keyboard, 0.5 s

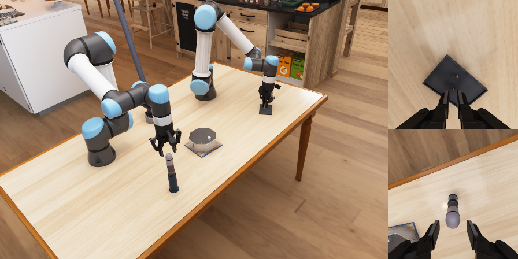R -180 855 1072, 0 100 0, -90 0 -44, 50. L 359 1048 1715, -11 99 -7, 49 -1 -87, 14. Camera 1093, -4 58 82, 100 8 0

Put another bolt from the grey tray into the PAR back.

L> r5 k2 e19 j6
